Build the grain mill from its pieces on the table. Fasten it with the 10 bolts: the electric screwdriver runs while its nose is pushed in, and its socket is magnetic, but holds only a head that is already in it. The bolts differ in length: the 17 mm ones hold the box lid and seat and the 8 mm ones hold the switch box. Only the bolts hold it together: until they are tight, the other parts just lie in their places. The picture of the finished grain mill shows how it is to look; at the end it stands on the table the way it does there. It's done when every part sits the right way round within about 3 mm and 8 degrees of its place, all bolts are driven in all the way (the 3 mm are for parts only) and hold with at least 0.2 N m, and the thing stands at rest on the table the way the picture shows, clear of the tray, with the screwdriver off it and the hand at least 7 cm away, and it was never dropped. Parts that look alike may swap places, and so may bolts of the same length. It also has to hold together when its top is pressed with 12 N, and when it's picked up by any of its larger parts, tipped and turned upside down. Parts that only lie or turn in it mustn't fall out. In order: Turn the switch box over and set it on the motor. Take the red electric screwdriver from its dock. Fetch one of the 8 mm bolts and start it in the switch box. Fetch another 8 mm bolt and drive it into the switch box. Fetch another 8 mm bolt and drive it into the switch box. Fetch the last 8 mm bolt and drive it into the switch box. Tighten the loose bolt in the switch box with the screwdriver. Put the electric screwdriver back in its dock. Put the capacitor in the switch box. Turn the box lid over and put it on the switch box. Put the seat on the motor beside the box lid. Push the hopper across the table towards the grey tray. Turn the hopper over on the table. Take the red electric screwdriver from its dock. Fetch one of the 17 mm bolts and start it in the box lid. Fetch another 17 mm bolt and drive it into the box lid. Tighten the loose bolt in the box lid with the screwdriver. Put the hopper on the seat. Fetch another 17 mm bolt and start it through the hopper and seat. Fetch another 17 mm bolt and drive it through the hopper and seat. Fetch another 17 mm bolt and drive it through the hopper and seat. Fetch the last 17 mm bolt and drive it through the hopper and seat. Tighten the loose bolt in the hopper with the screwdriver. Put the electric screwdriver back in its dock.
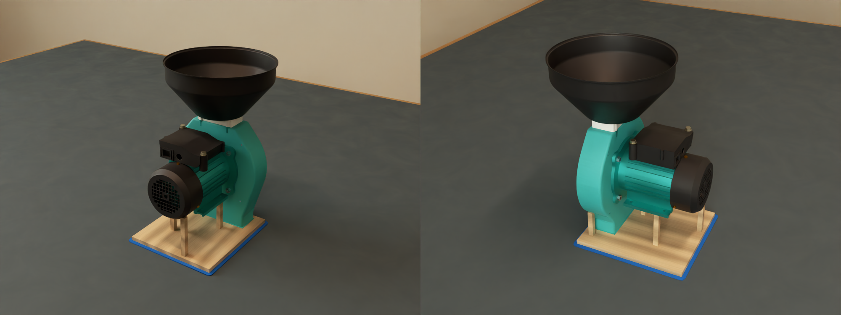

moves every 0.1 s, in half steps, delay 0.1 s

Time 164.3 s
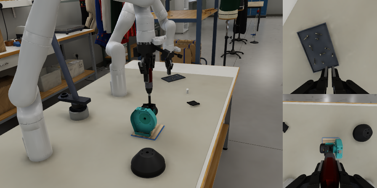C523 R504584494500600500459500409030e432483468 L541634655500600500513500401008e503488638

L499500507500560500500
L499498507500560500500
L498498505500560500500
L498500505500560500500
L499500507498560501500
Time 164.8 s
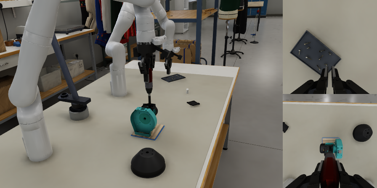C523 R504584494500600500459500409030e432483468 L540634658500600501458500409008e500489644

L499500507498560501500
L499500507500560500500
L500500504500560500500
L498498505500560500500
L498498505500560500500
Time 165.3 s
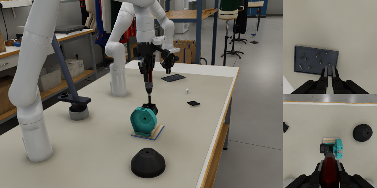C523 R504584494500600500459500409030e432483468 L541633660500600500416500445008e496490651

L498500505500558500500
L501500506500558500500
L499500507500560500500
L499500507500560500500
L498500505498560501500
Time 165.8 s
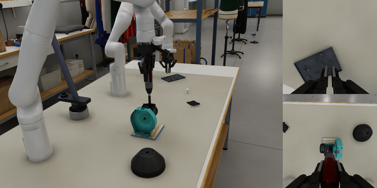C523 R504584494500600500459500409030e432483468 L541633662500600501400500497008e492492657

L499498507500560500500e481514535
L498506505500552500500
L499516503500542500500
L501522502500526500500
L499524503500512500500
